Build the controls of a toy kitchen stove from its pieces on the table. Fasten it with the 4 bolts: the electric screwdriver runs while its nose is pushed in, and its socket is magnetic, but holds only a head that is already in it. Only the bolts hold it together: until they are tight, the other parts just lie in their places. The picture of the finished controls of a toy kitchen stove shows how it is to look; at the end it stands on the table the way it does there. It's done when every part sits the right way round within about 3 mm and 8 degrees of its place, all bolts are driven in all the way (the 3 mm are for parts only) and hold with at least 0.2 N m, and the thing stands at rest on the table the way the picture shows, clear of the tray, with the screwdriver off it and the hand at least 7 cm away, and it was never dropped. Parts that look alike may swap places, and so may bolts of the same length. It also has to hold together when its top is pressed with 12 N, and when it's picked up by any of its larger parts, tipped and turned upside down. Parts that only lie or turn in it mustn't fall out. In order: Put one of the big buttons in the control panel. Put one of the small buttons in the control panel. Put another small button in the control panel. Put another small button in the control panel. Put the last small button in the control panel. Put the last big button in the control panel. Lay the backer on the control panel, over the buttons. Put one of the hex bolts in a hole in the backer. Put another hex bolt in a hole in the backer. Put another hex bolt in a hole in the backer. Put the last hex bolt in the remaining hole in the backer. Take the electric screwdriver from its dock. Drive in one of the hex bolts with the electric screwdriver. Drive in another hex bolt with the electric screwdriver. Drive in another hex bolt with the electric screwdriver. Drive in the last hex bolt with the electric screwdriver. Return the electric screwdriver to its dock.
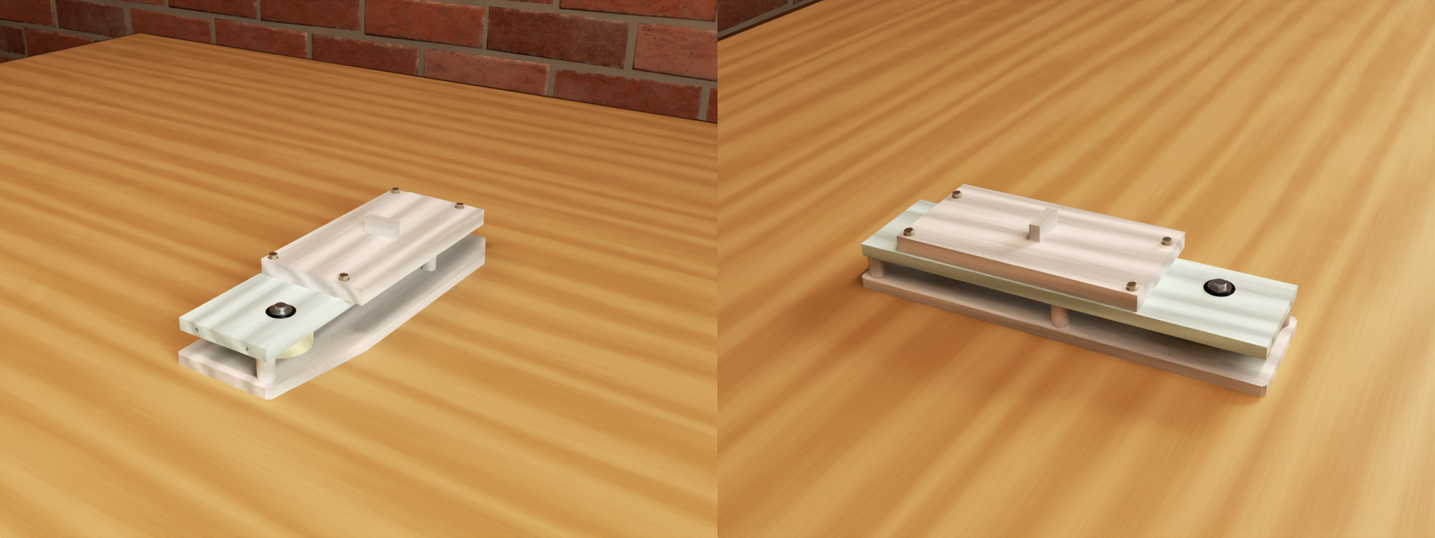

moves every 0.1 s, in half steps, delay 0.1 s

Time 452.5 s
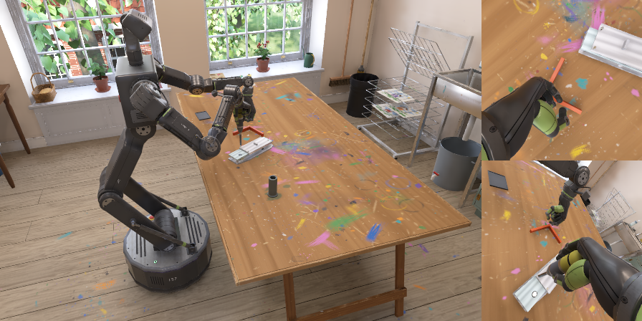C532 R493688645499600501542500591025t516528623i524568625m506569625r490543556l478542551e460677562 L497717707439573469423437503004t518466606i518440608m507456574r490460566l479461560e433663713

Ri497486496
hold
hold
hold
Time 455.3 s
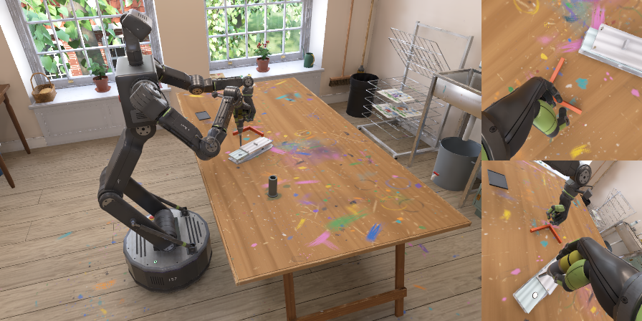C532 R493689646499600501542499591025t516528623i524568625m506569625r490543556l478542551e460677562 L497717707439573469423437503004t518466606i518440608m507456574r490460566l479461560e433663713

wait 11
R498498498
R498502498
R498506498
hold
R498506500
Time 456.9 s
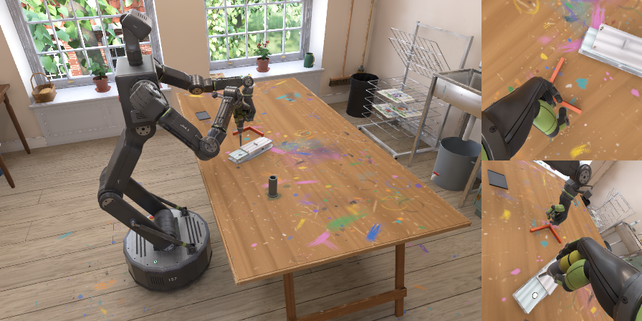C532 R493690646499600501542499591025t516528623i524568625m506569625r490543556l478542551e459677562 L497717707439573469423437503004t518466606i518440608m507456574r490460566l479461560e433663713

R498506500
hold
R496506497
hold
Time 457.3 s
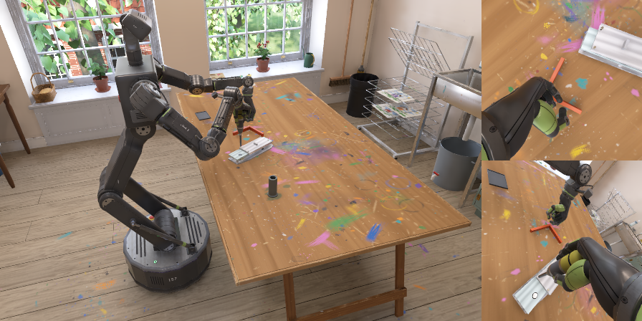C532 R493690646499600501542499591025t516528623i524568625m506569625r490543556l478542551e459677562 L497717707439573469423437503004t518466606i518440608m507456574r490460566l479461560e433663713

R498506498
hold
hold
R498506500t502525491
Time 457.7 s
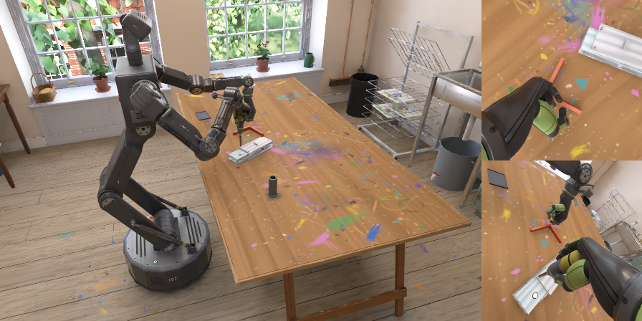C532 R493690646499600501542499591025t516528623i524568625m506569625r490543556l478542551e459678562 L497717707439573469423437503004t518466606i518440608m507456574r490460566l479461560e433663713

hold
hold
R496506497
hold
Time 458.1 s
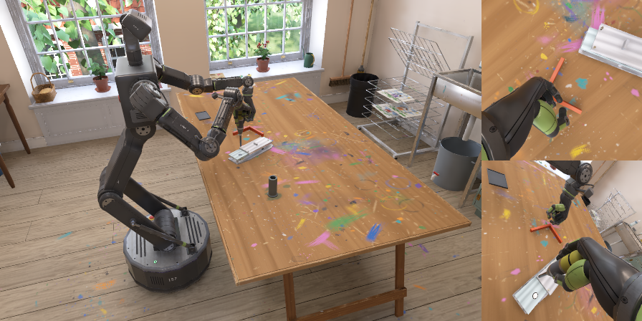C532 R494691646499600501542499591025t516528623i524568625m506569625r490543556l478542551e459678562 L497717707439573469423437503004t518466606i518440608m507456574r490460566l479461560e433663713

hold
hold
Re503494492
hold
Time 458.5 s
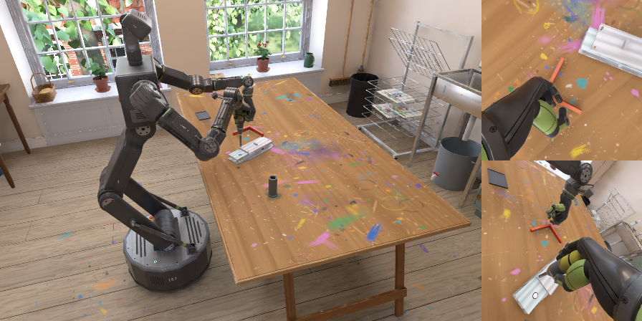C532 R493691646499600501542499591025t516528623i524568625m506569625r490543556l478542551e459678562 L497717707439573469423437503004t518466606i518440608m507456574r490460566l479461560e433663713

hold
hold
hold
hold
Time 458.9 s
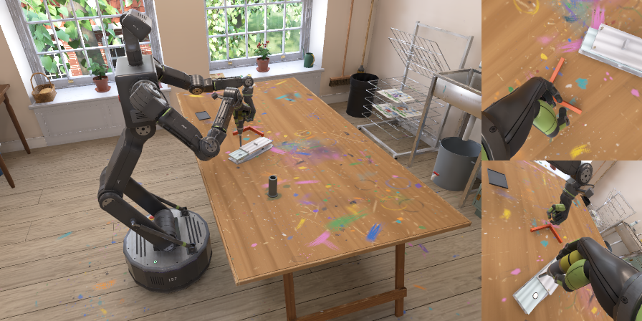C532 R493691646499600501541499591025t516528623i524568625m506569625r490543556l478542551e460677561 L497717707439573469423437503004t518466606i518440608m507456574r490460566l479461560e433663713

hold
R498506498
R498508498
R498508498
